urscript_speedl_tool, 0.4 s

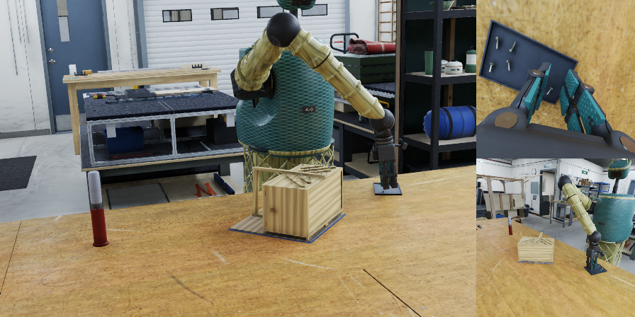R 523 583 2036, 12 99 0, -3 0 -100, 27. Base. Camera 626, -1 22 97, 100 5 0

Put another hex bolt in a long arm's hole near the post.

speedl(in_tool([-0.004, 0.006, 0.020, -0.04, 0.00, 0.32]), a=5)
rq_move(232)
set_base([0.000, 0.000, 0.000])
